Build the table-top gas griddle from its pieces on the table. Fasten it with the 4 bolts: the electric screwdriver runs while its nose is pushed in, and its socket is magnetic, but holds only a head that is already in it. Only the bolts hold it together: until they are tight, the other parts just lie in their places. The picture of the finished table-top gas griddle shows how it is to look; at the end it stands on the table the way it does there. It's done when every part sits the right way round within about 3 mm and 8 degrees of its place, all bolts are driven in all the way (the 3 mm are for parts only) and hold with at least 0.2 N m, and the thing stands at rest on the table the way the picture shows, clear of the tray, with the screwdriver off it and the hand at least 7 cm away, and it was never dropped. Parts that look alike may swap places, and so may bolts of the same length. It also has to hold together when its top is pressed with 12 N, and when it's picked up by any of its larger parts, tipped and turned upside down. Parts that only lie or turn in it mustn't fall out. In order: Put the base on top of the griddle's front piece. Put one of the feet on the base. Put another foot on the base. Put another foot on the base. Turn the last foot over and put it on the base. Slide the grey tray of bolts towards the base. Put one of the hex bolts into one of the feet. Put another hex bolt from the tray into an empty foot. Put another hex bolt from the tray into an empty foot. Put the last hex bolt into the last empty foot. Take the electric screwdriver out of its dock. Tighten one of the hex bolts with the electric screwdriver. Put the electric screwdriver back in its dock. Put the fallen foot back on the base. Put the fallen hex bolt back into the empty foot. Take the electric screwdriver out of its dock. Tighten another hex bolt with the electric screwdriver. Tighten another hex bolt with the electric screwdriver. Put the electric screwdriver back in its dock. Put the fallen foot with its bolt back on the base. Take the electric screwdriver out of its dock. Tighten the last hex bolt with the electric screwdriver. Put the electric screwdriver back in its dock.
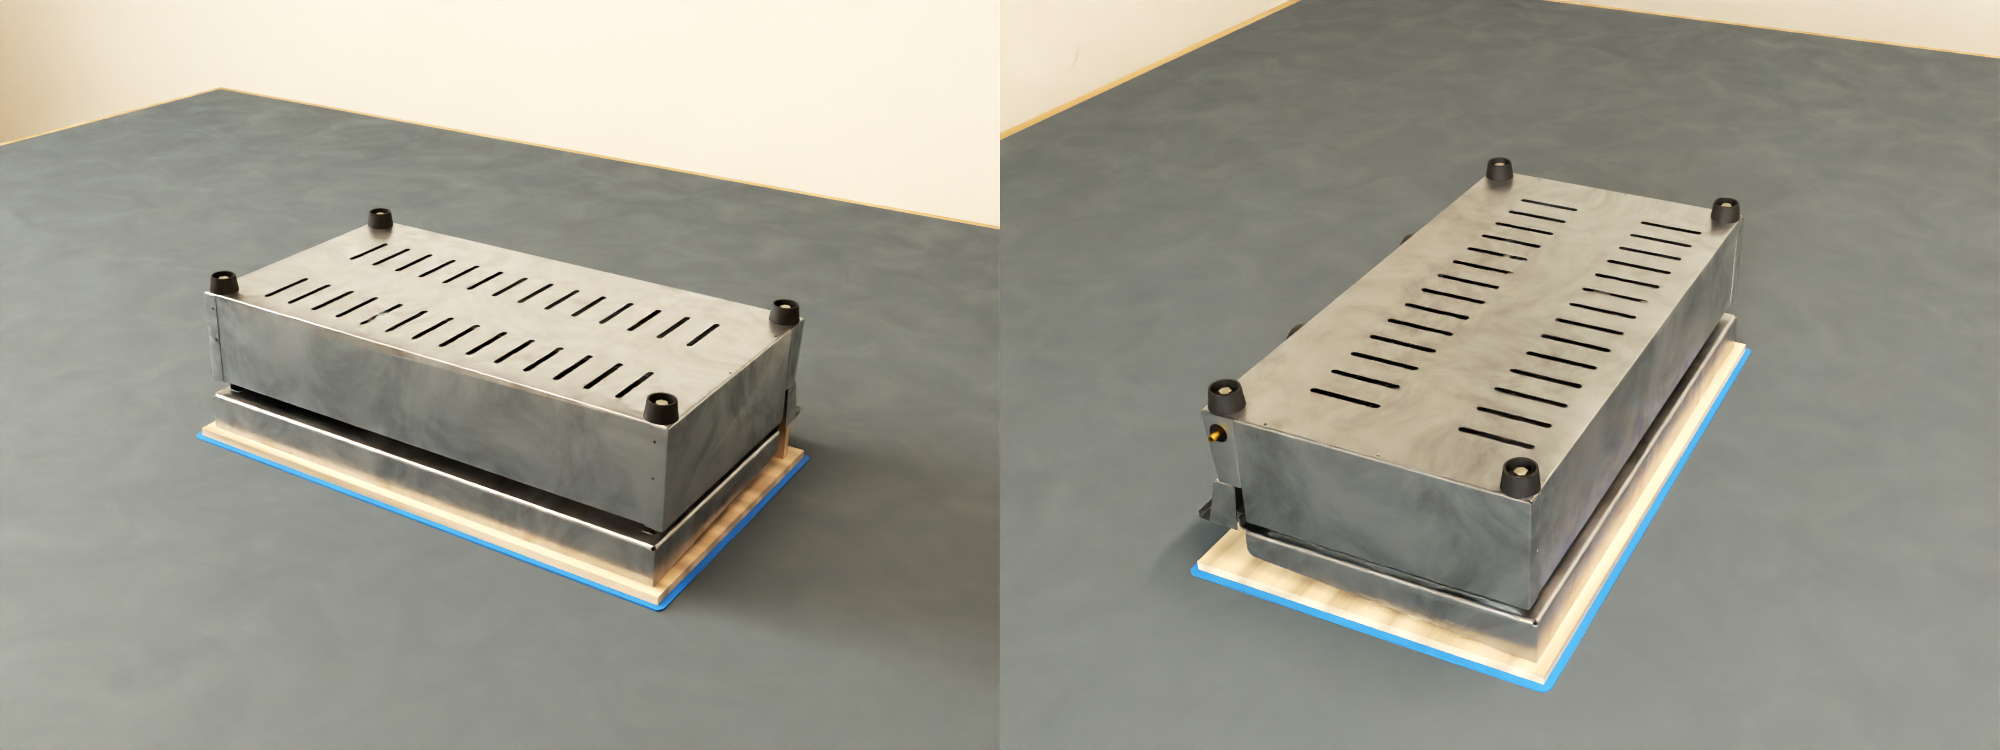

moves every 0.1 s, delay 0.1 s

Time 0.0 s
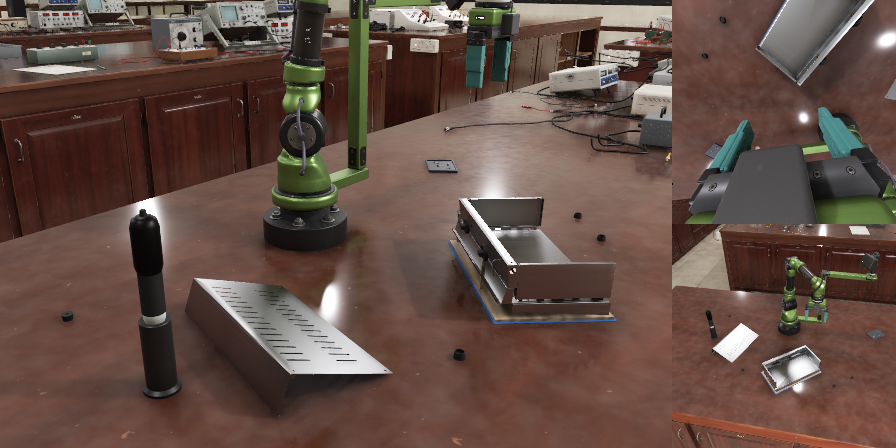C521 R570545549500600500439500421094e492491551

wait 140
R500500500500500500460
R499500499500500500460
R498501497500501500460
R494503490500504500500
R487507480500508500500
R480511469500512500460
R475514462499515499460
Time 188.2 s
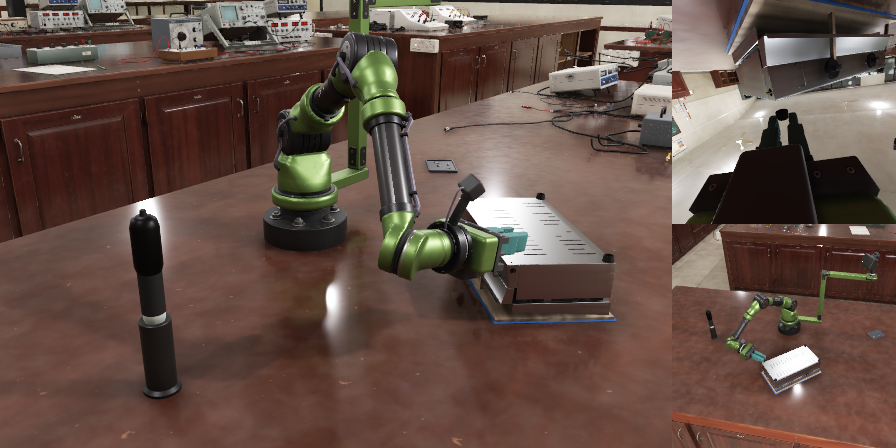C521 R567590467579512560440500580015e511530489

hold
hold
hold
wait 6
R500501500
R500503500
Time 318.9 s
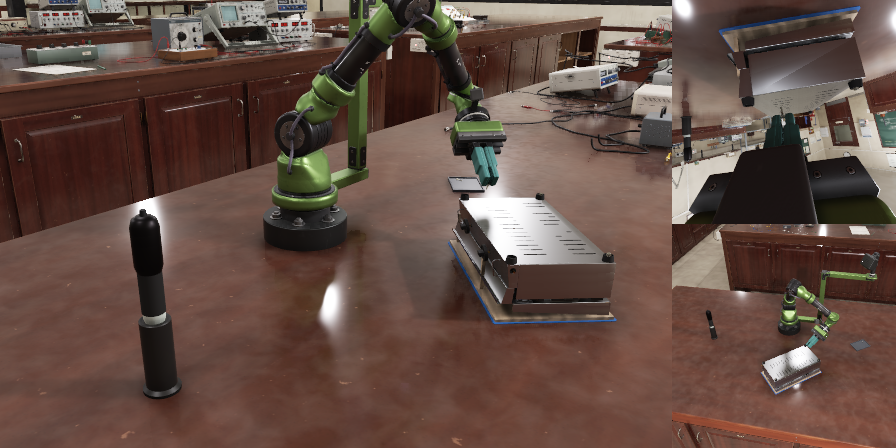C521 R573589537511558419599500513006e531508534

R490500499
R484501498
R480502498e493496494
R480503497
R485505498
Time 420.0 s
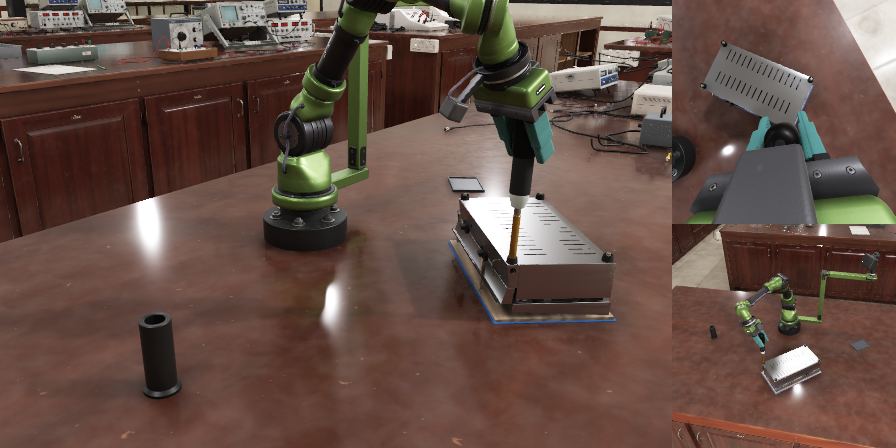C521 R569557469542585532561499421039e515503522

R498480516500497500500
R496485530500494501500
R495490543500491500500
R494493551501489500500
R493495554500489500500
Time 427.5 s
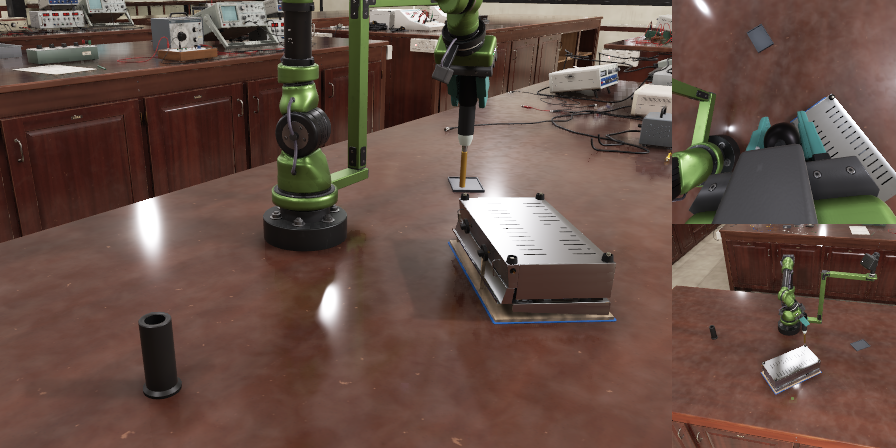C521 R562553540523580555592500461039e485490550

R502505494504500499500
R500504497
R499503499501500500500
R500502499
R500502500
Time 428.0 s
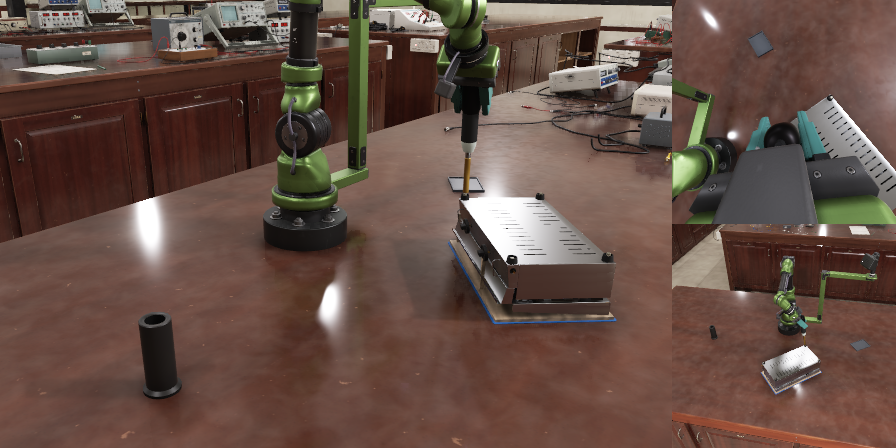C521 R562555538524577559592500462039e488491548

R500502500
R500501500
R500502499
R501503499
hold
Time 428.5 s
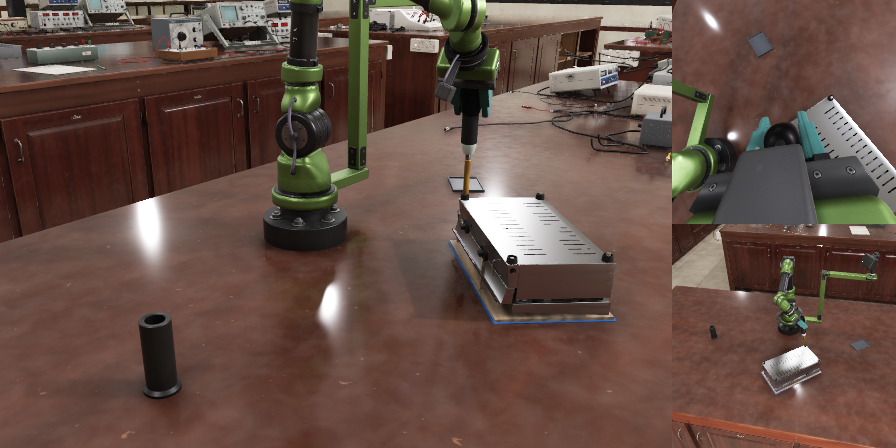C521 R562556538524576560592501462039e488491548

R502503501
R502503502
R501502503
R499502503
R497504503
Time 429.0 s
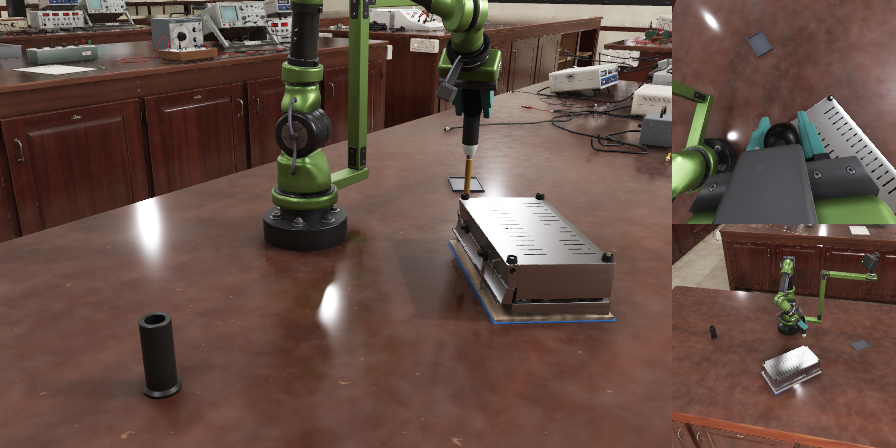C521 R563556538524577559592500461039e488491548

R497504501
R497504499
R498504498
R500503498
R502499499
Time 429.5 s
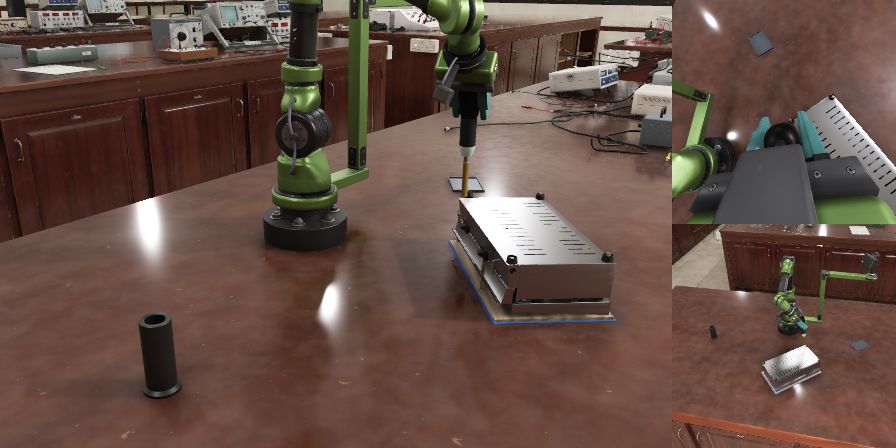C521 R562557538524577559592500462039e488491548

R503498503497500501500
R503498508495500501500
R503498511494500501500
R503499512494500502500
R503499512494500502500
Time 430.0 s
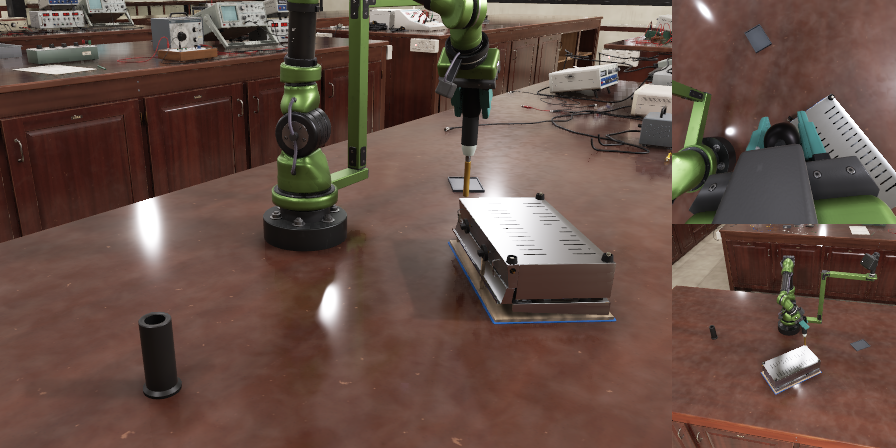C521 R563557541523581554592499461039e485490550

R503499509495500501500
hold
R500499501
R500499500500500500500
hold
hold
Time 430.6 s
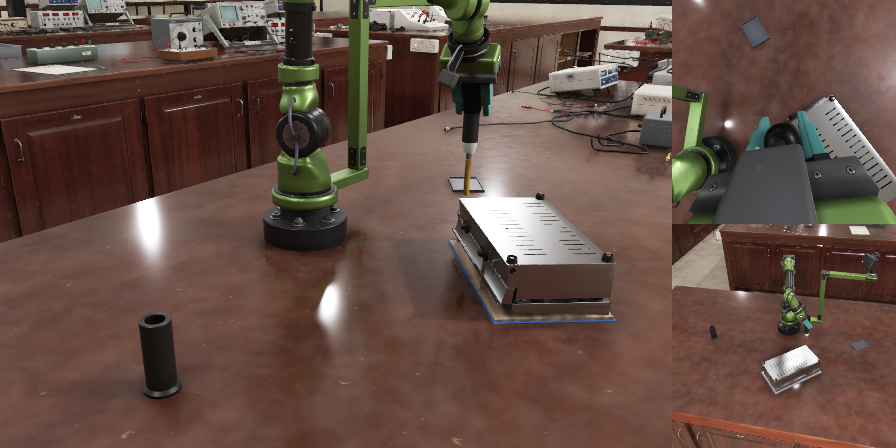C521 R564557544522585549592499462039e484490550

hold
R498500500
R497502499
R497502498
R498501498
R500500497
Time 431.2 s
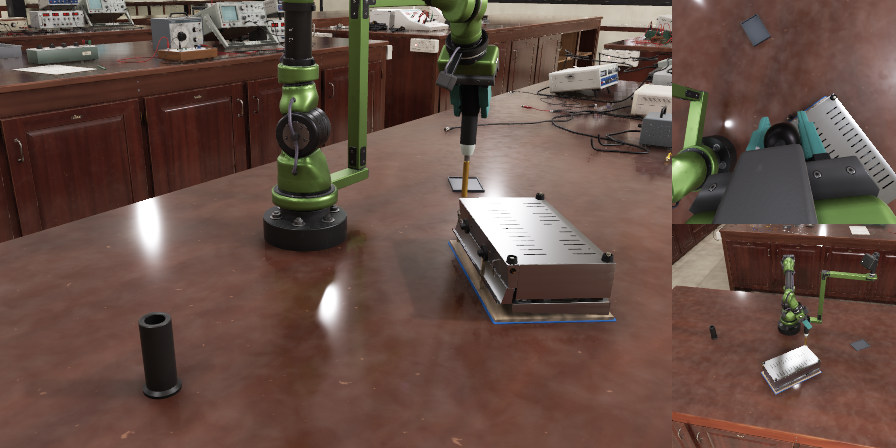C521 R563558544522585549592499462039e484490551

R501500497
R502500498
R503499499
R503499501
R502499503
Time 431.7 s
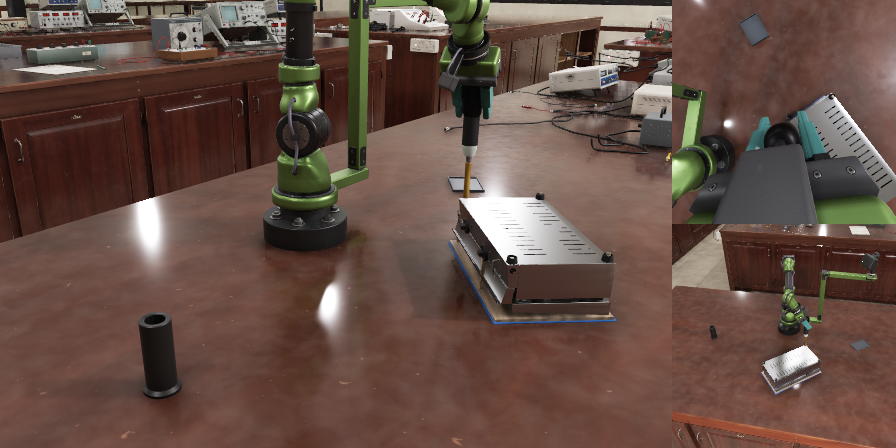C521 R564558543522585549592499462039e485490550

R500500503
R499499502
R498499501
R497499500
R497499499
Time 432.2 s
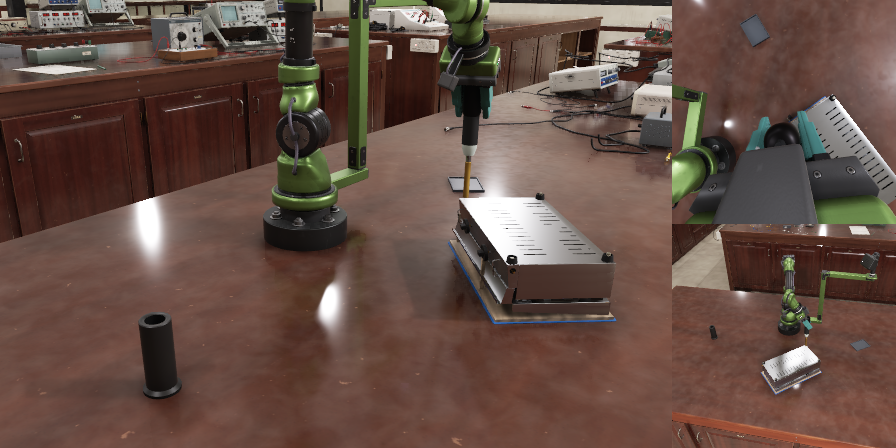C521 R564558544522585549592499462039e484490550

R499499498
R500499497
R501499497
R502500498
R502500499
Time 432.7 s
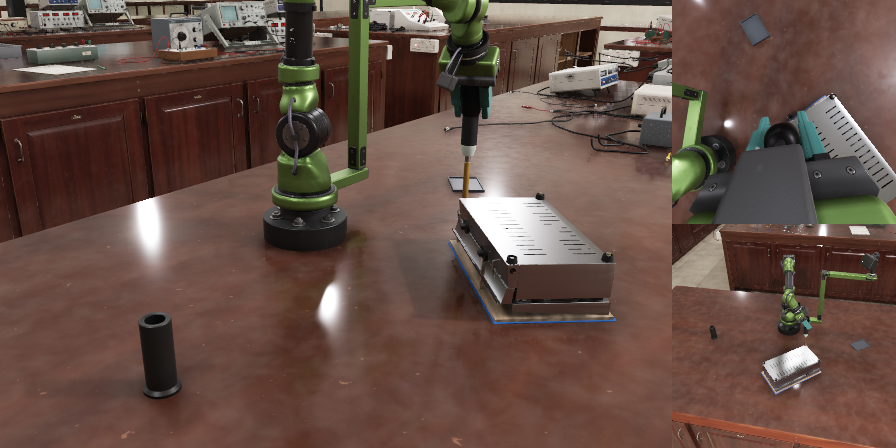C521 R564558543522585549592499462039e484490550

R502500501
hold
R500499502
R499499502
hold
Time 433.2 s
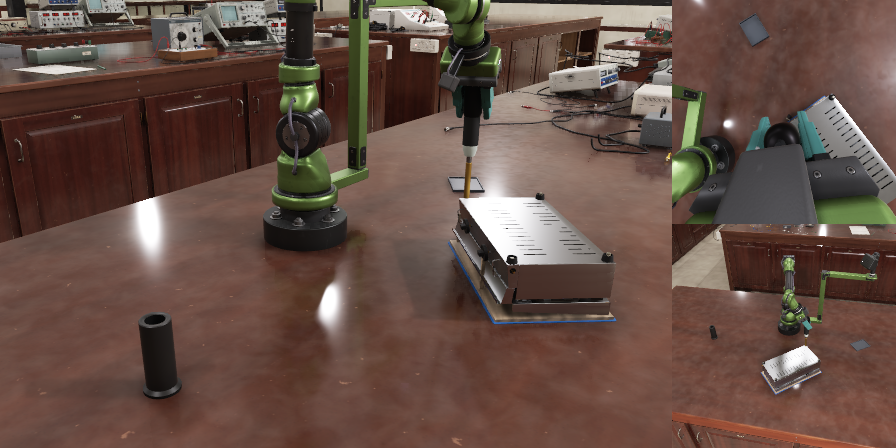C521 R564558544522585549592499461039e485490550

R498499500
R498499499
R499500498
hold
R501499499
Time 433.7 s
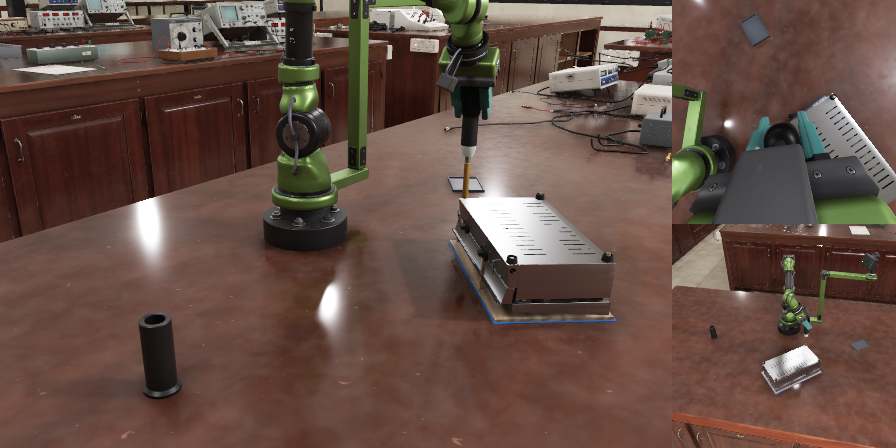C521 R563558543522585549592499462039e484490550

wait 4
R500500500
hold
hold
hold
R500500500
hold
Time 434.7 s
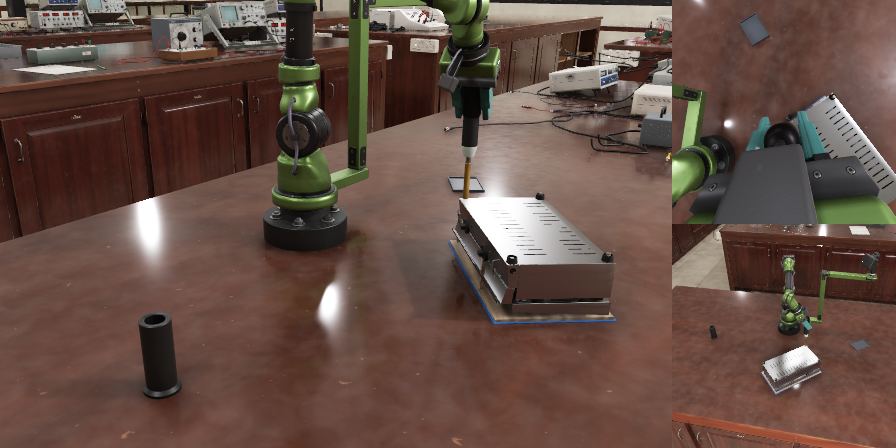C521 R564558543522585549592499462039e485490550

hold
hold
hold
R500500500
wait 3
R500500500
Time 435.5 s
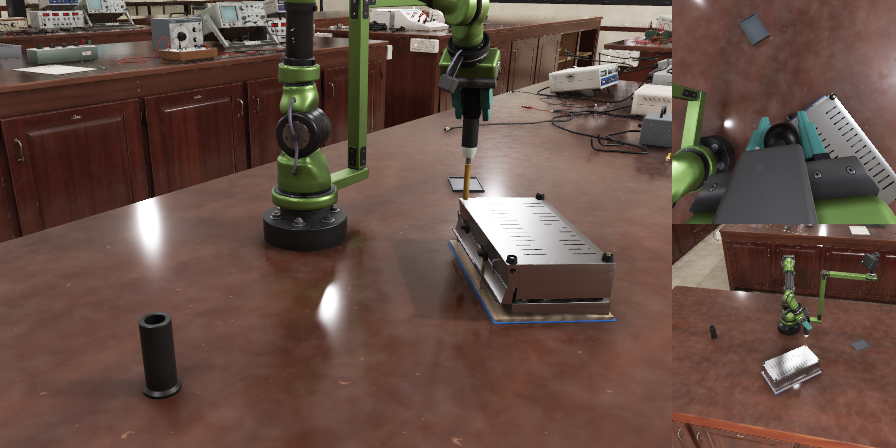C521 R564559544522585549592499462039e485490550

hold
hold
hold
R499501500
hold
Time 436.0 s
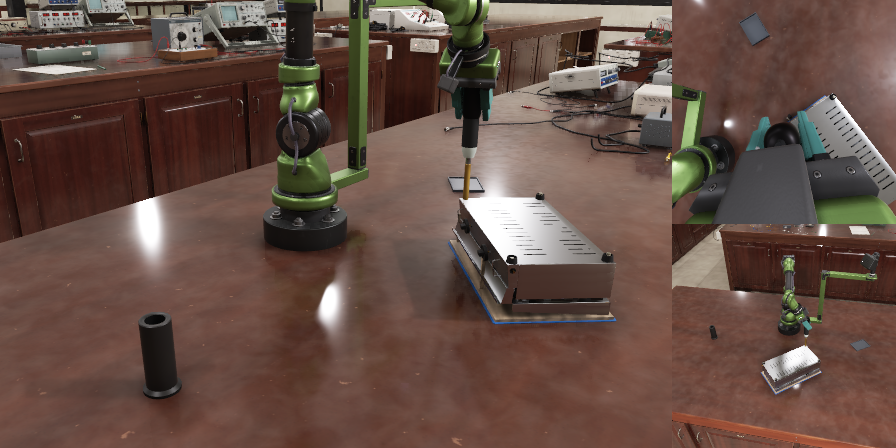C521 R564559544522585549592499462039e485490550

R500501500
hold
hold
R500502500
hold
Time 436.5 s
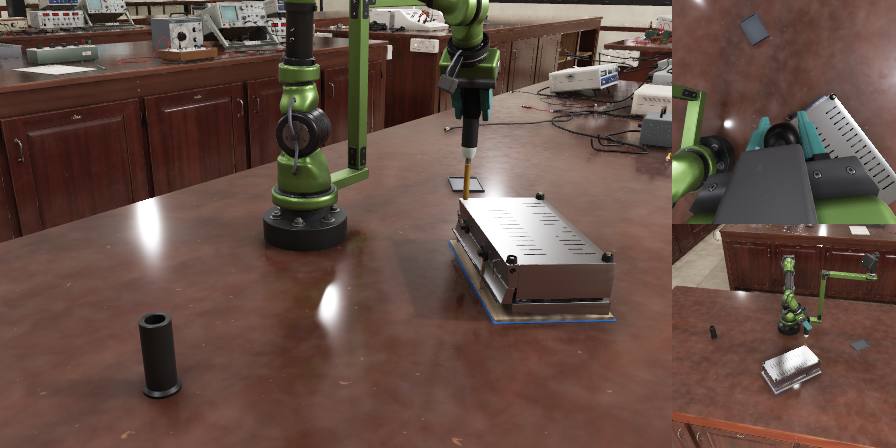C521 R564559543522585549592499462039e485490550

hold
hold
hold
hold
hold
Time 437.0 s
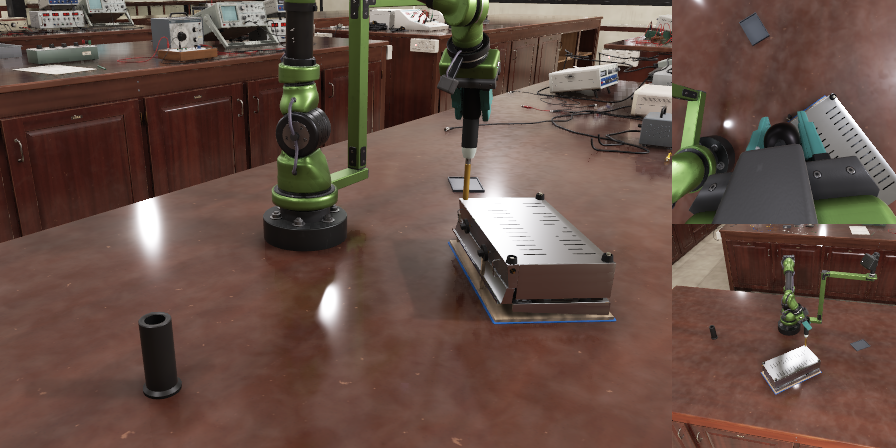C521 R564559543522585549592499461039e485490550

hold
hold
hold
hold
R500501501
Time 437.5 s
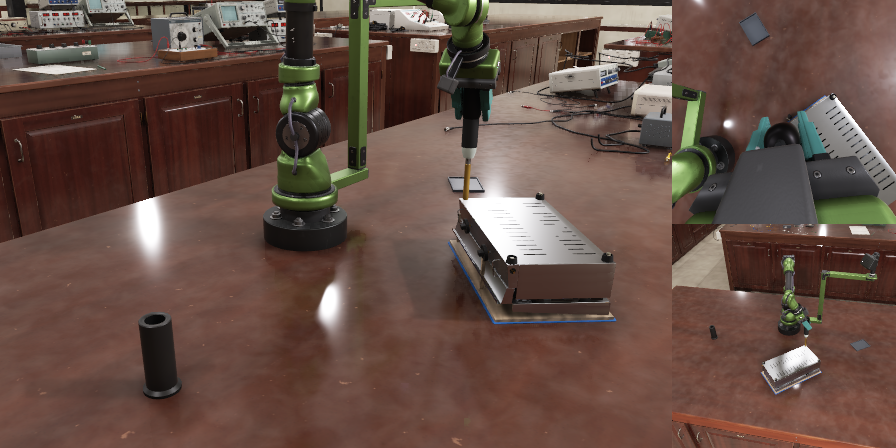C521 R564559543522585549592499461039e485490550

hold
hold
hold
hold
hold
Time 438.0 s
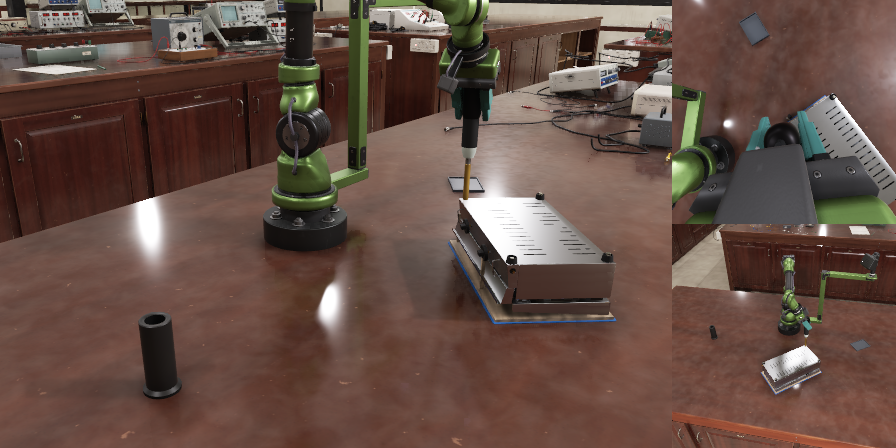C521 R564559544522585549592499461039e485490550

R501502500
hold
hold
hold
hold
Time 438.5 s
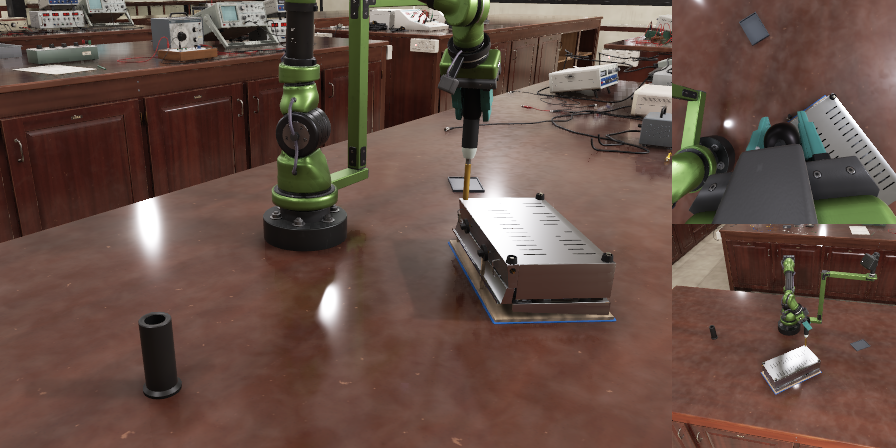C521 R564559544521585549592499461039e485490550

hold
hold
hold
hold
hold
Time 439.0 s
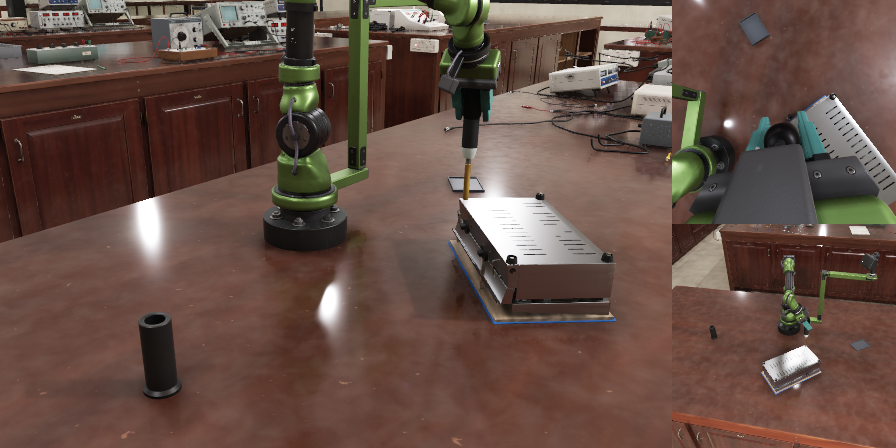C521 R564559544521585549592499461039e485490550

hold
hold
hold
R500502501
hold
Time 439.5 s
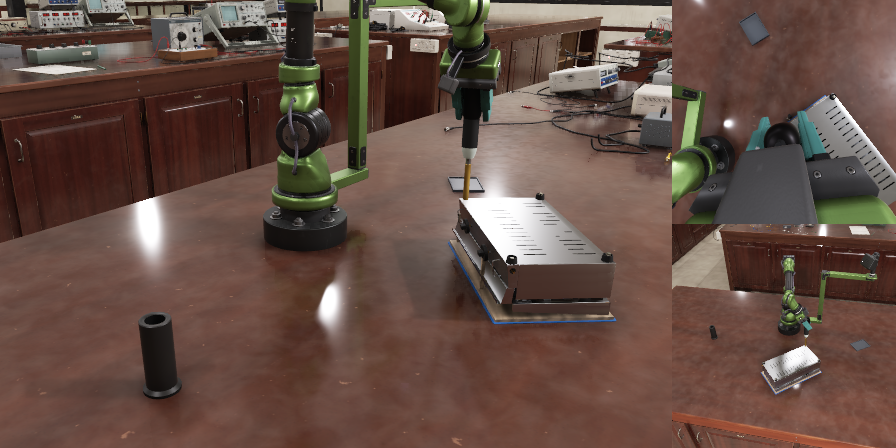C521 R564559544521585549592499461039e485490550

hold
R500502500500500500500
hold
hold
hold
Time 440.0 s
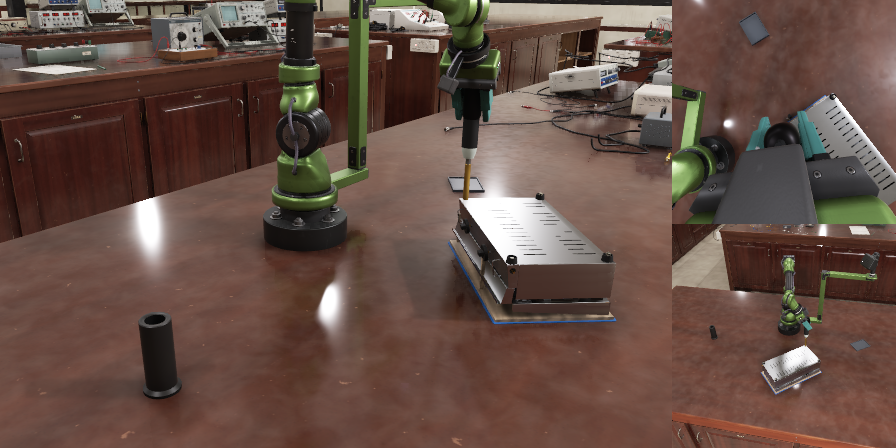C521 R564559544521585549592499461039e485490550

hold
hold
hold
hold
hold
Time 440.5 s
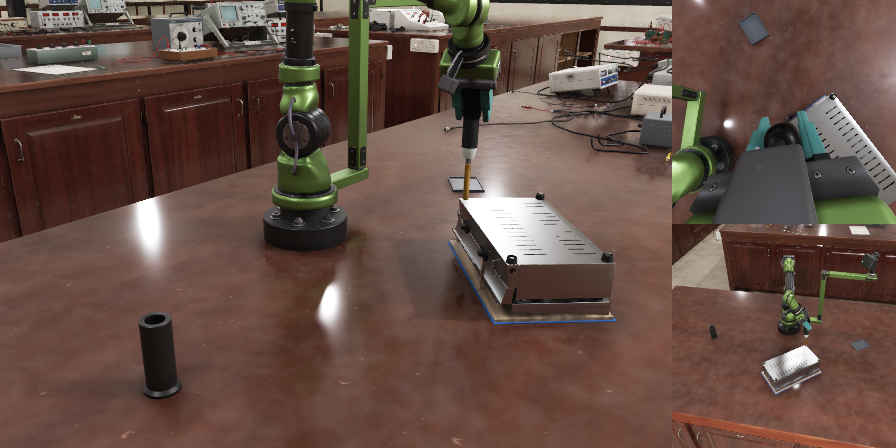C521 R564559544521585549592499461039e485490550

hold
hold
hold
hold
hold
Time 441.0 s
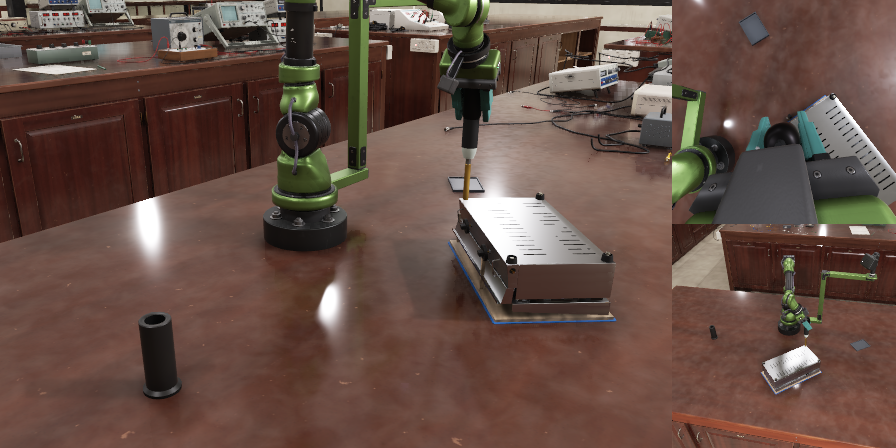C521 R564559544521585549592499461039e485490550

hold
hold
hold
hold
hold
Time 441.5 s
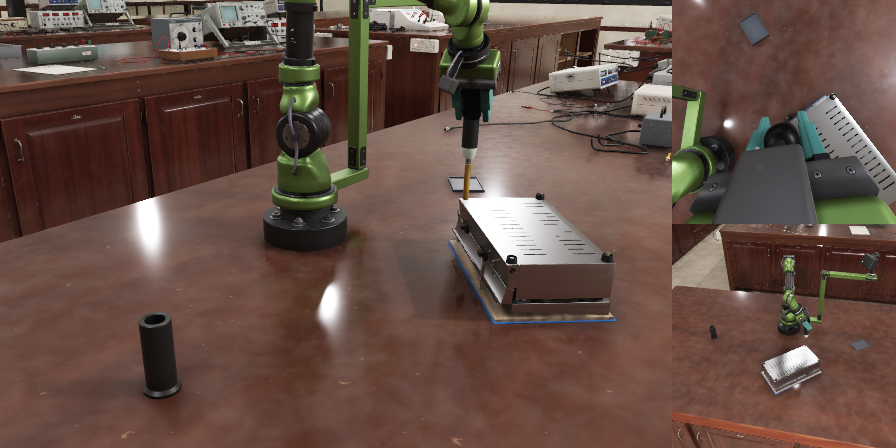C521 R564559544521585549592499461039e485490550

hold
hold
hold
hold
hold
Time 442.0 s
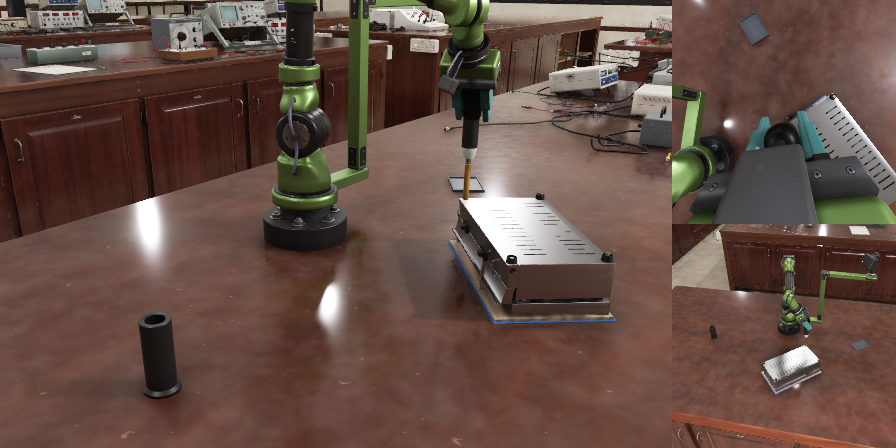C521 R564559544521585549592499461039e485490550

hold
hold
hold
hold
hold
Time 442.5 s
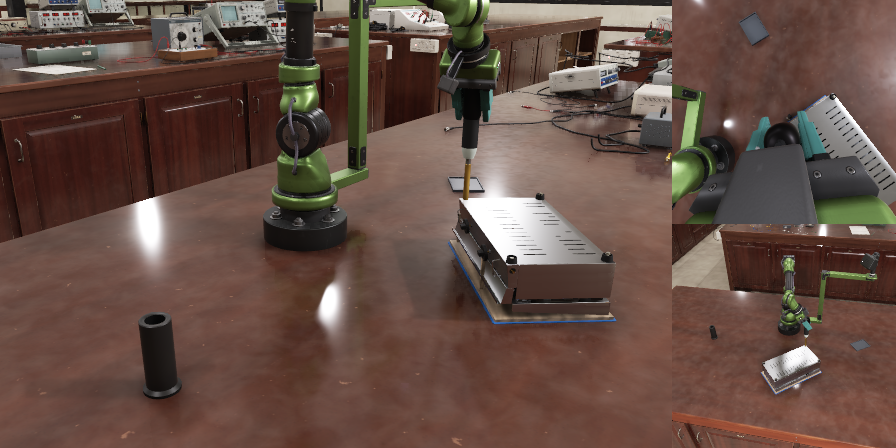C521 R564559544521585549592499461039e485490550

hold
hold
hold
hold
hold
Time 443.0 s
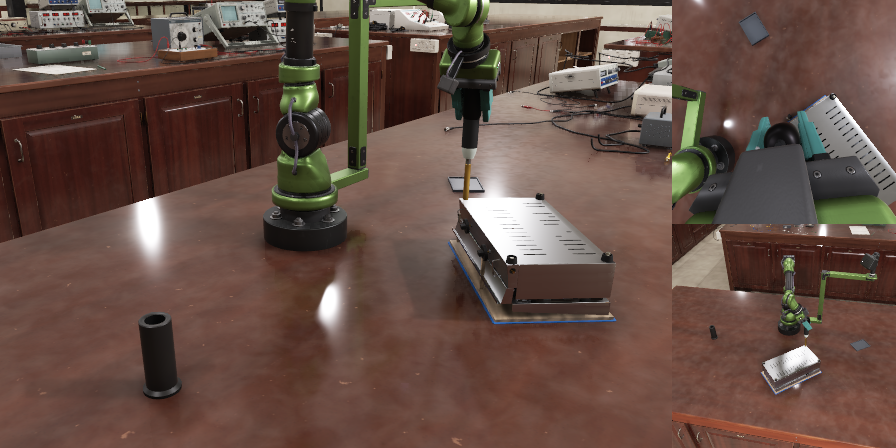C521 R564559544521585549592499461039e485490550

hold
hold
hold
hold
hold
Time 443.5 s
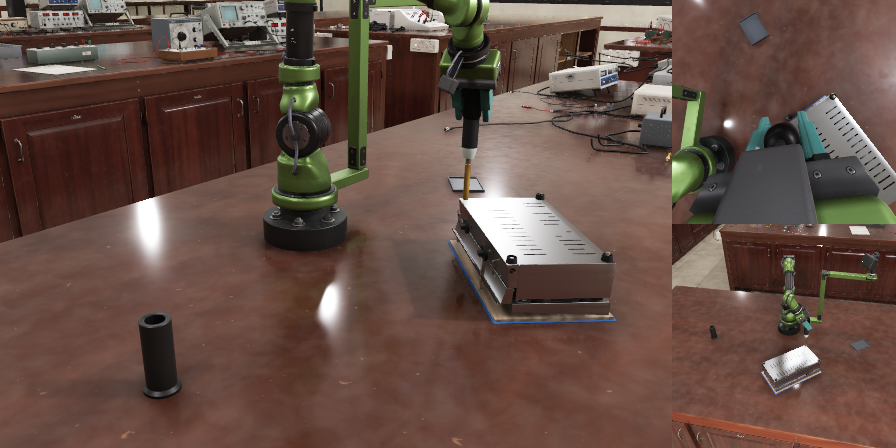C521 R564559544521585549592499461039e485490550

hold
hold
hold
R500497497502500500500
R499491494504500500500
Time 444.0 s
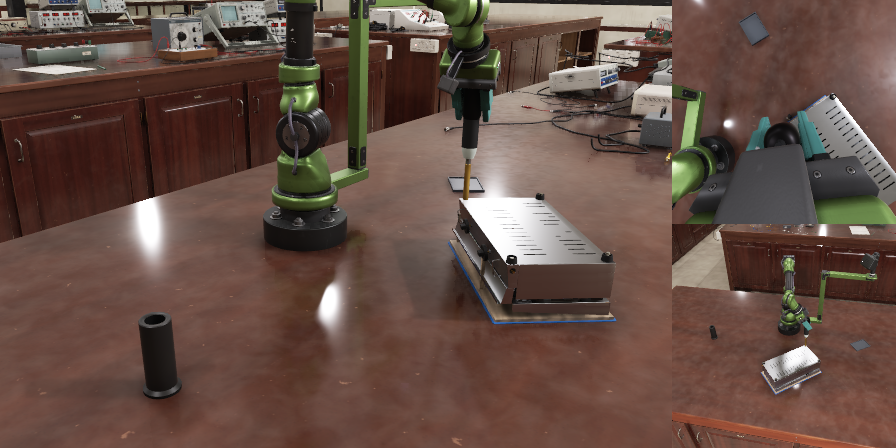C521 R564559543521584549592499461039e485490550

R504491493505500503500
R509496494504500506500
R514500500500499508500
R515502508494499509500
R509502516490500505500
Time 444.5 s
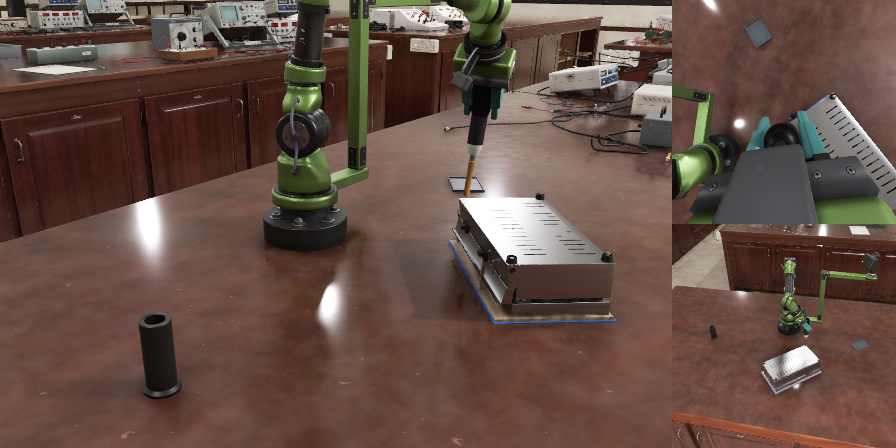C521 R569557542511586551592510462039e494491548

R499501519488500499500
R489500517490499493500
R483499512492499489500
R480499504497500487500
R479498497502499487500e461504503
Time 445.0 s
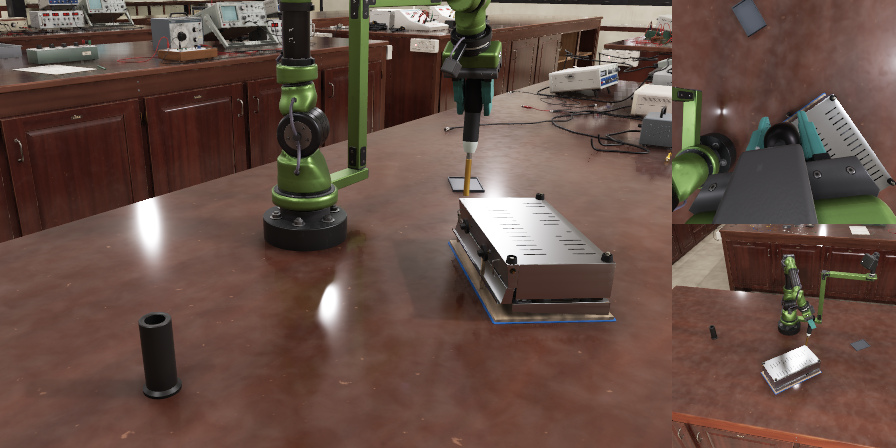C521 R563558550523590537592492462039e478491552

R482497488507499490500
R487497483511499493500
R496498479513499497500
R504498479513499502500
R511498483511499507500
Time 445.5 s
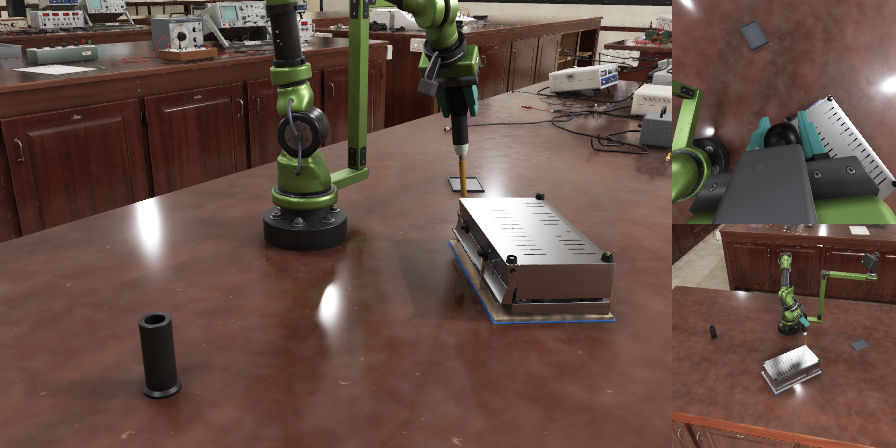C521 R559557541531579554592491461039e478491550

R517499488508499511500
R521501496503500513500
R521501503497500513500
R517501512493499511500
R512501517489499508500
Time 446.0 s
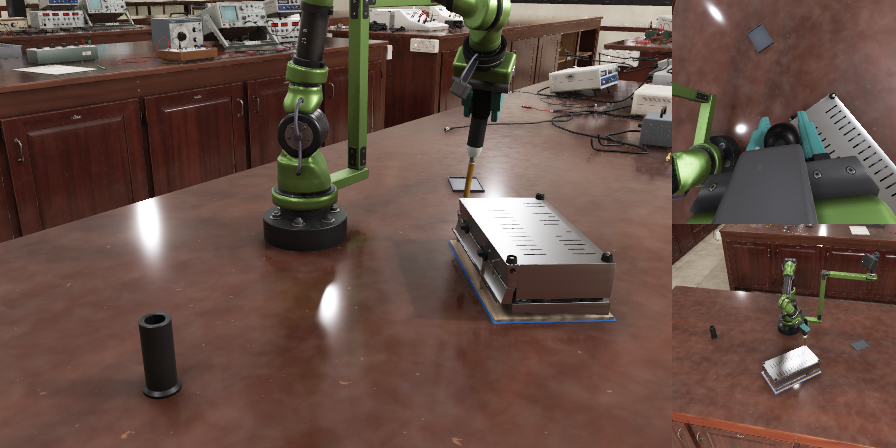C521 R568557540512582555592512462039e496491547

R505501520487500502500
R497500520487499497500
R489499517490499493500
R483499512493499489500
R484498502498500490500
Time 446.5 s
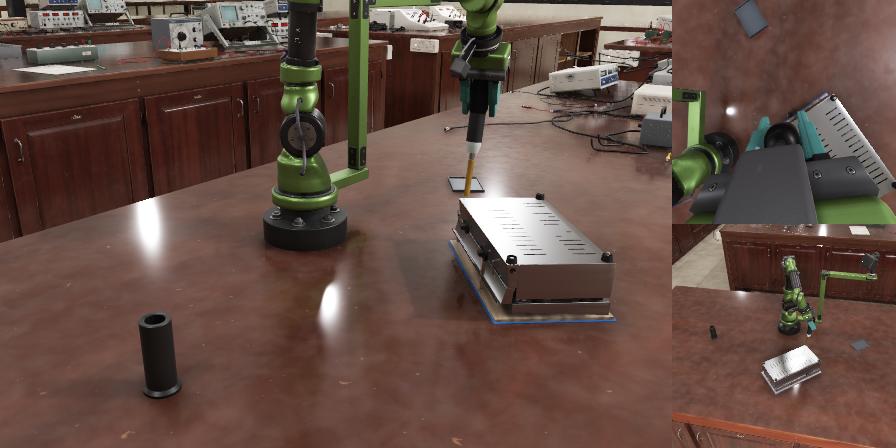C521 R566558549518591538592497462039e482490550

R489497493504500494500
R495496488507500498500
R500497488507500500500
R503498490506500502500
R504499492505500502500
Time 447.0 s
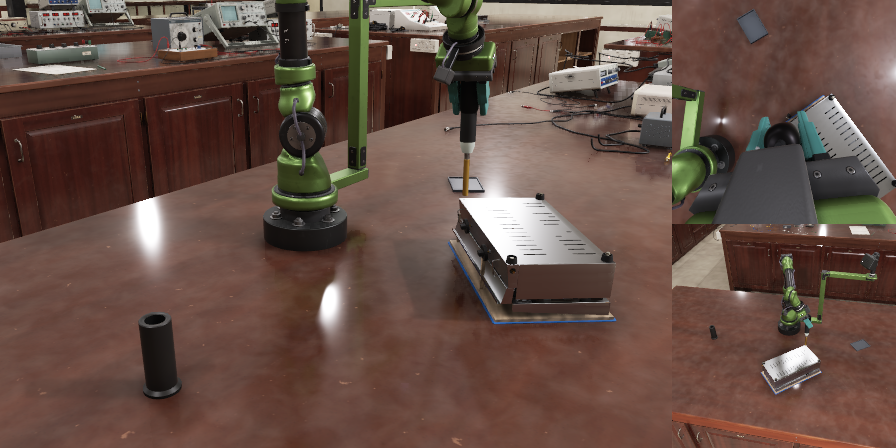C521 R563557545522586546592497461039e481490549

R503499495
hold
hold
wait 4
R501500500
R501501501
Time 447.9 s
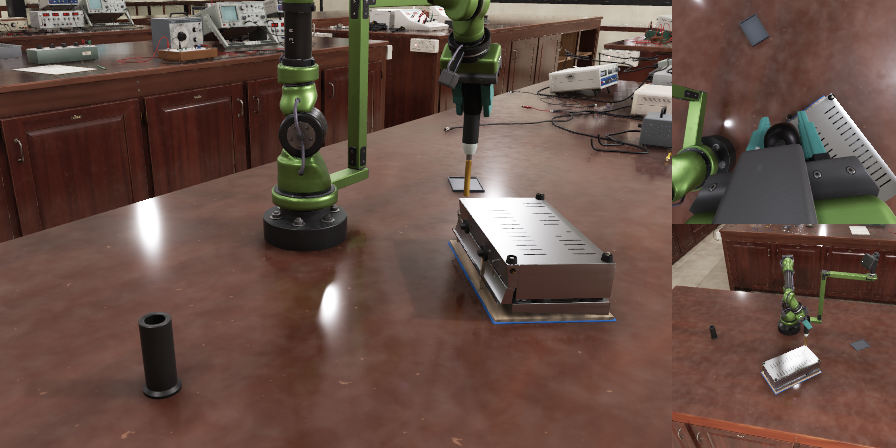C521 R564557543522585548592499461039e484490549

R500502502
R499501502
R498500501
R497499500
R497499499
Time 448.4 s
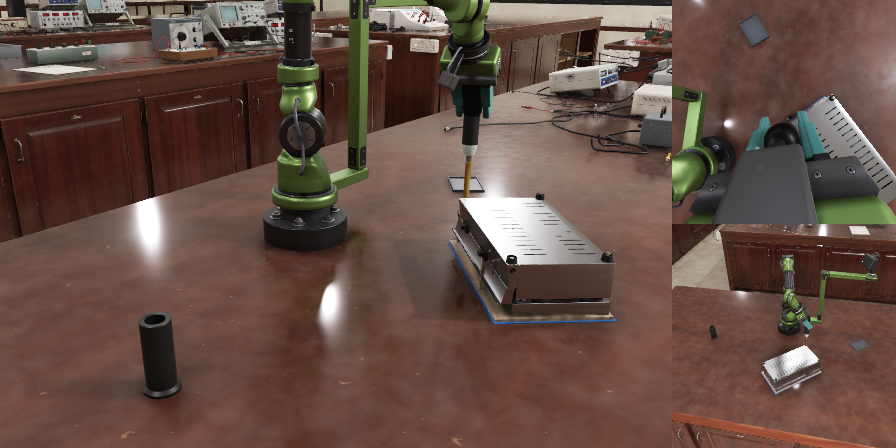C521 R564558544521585548592499461039e483490549

R498499497
R499500496
R501499497
R503499498
R504499500
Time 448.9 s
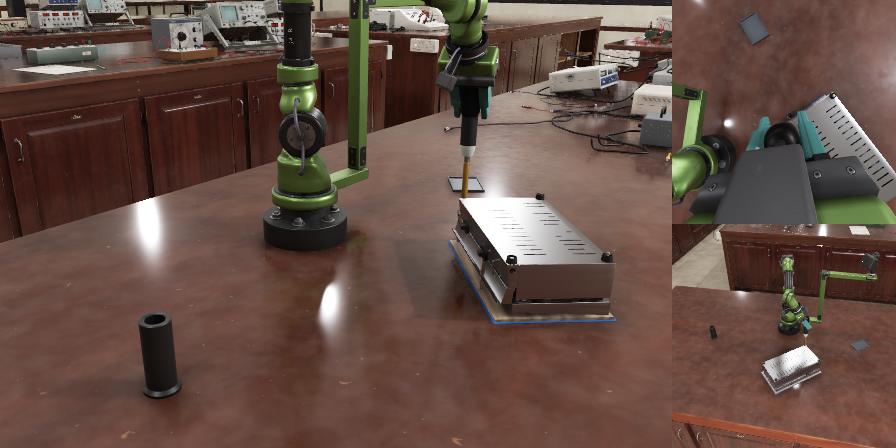C521 R563558543522585548592499461039e484490549

R503500501
R501500503
R500499503
R499499502
R498499501
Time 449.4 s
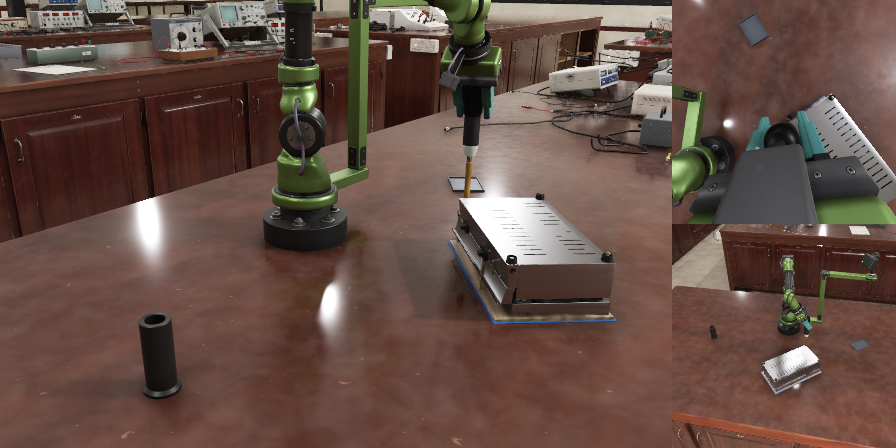C521 R564558544521585548592499461039e484490549

R497500500
R497500499
R499499497
R500499497
R501499498
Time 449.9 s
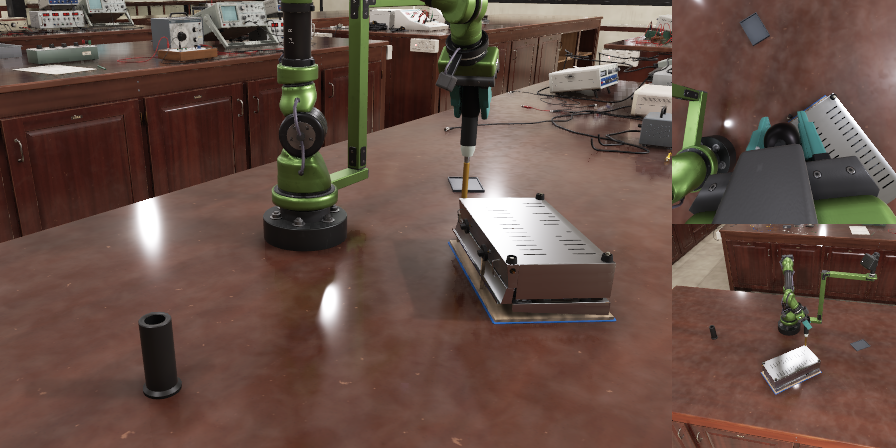C521 R563558543522585548592499461039e483490549

R502499499
R502499500
R502499501
hold
R500500502
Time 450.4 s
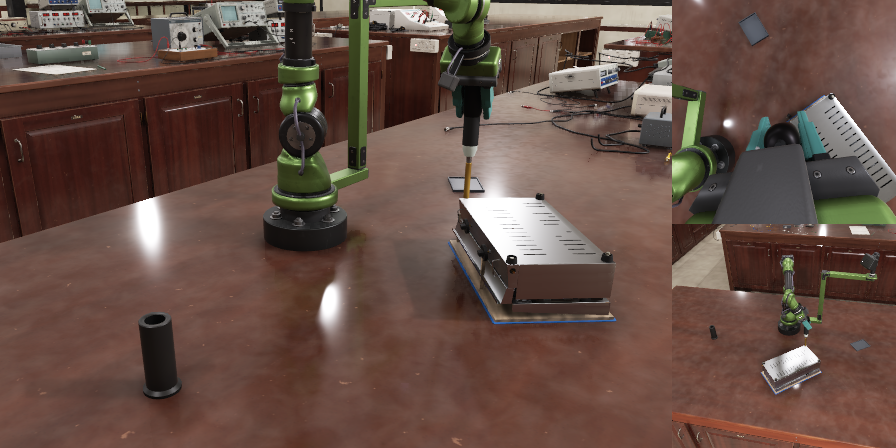C521 R564558543522585548592499461039e484490549

hold
R499499501
R498499499
hold
hold
